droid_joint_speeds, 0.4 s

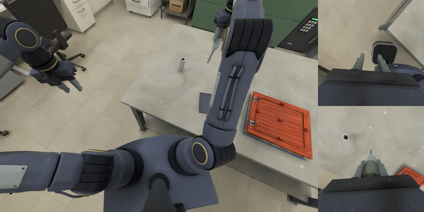R joints -5 42 -43 41 10 95 -25, 568 -407 295, 1 0 -100, -2 -100 0, 34. L joints 74 27 100 101 -44 95 30, 374 290 281, 0 0 -100, 0 -100 0, 39. Torso joints 454. Base. Camera 37 -10 688, 45 -7 -89, -16 -99 0

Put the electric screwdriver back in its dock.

[0.00, -0.01, 0.00, 0.01, 0.00, -0.01, 0.00, 0.99, 0.01, 0.00, 0.02, 0.01, 0.00, 0.00, 0.00, 0.64, 0.000, 0.106, 0.173, 0.218]
